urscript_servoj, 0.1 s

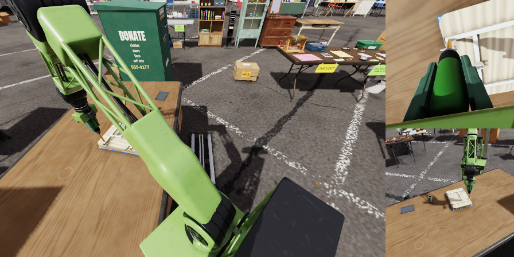R joints -9 39 103 1 38 -25, 842 126 183, 0 0 -100, 56 -83 0, 33. Torso joints 626. Base. Camera -1 138 790, 51 -49 -71, -70 -72 0
servoj([-0.1583, 0.6763, 1.7930, 0.0125, 0.6689, -0.4414])
rq_move(175)
set_torso([0.626])
set_base([0.000, 0.000, 0.0000])

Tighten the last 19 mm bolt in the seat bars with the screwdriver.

servoj([-0.1579, 0.6785, 1.7938, 0.0144, 0.6669, -0.4437])
rq_move(254)
